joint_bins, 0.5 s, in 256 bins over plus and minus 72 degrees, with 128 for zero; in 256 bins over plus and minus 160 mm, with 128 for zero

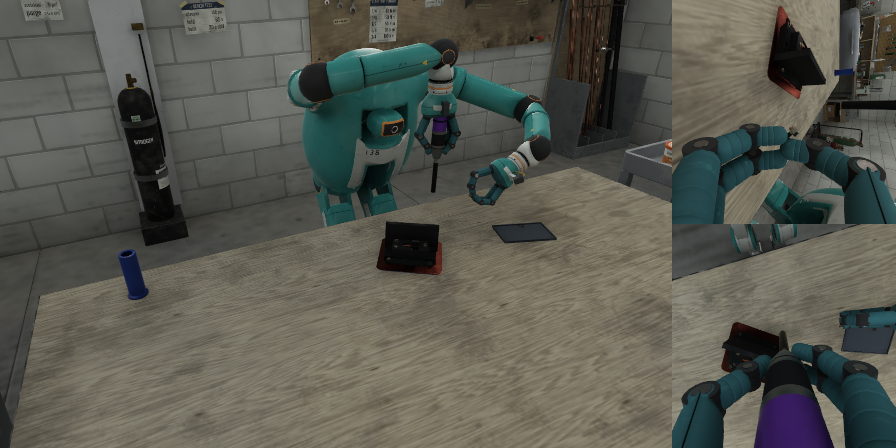R joints 119 46 -69 96 107 -96 1, 456 -22 262, -4 4 -100, 21 98 3, 20, tips 0 -20 145, 12 15 146, -12 20 145. L joints 61 65 -47 99 -52 56 -83, 467 100 101, -10 -86 -50, -21 -47 86, 0, tips 0 5 129, 12 -6 130, -12 -4 130. Torso joints 419. Base. Camera 1411 -722 664, -81 35 -47, 41 91 -3

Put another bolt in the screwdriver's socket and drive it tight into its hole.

130 124 129 128 129 128 134 10 128 128 128 128 128 128 128 128 128 97 102 154 129 141 123 60 0 128 128 128 128 128 128 128 128 128 128 128 128 128
